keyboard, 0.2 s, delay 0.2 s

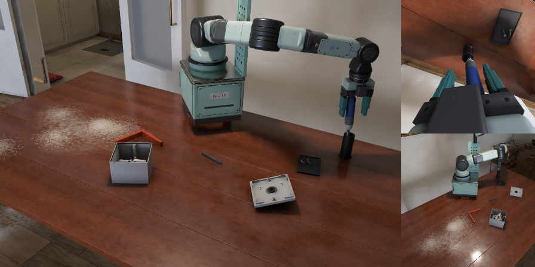R 542 637 1296, 3 100 0, -100 3 -7, 68. Camera 820, 0 49 87, 100 -1 0

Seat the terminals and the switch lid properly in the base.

> r4
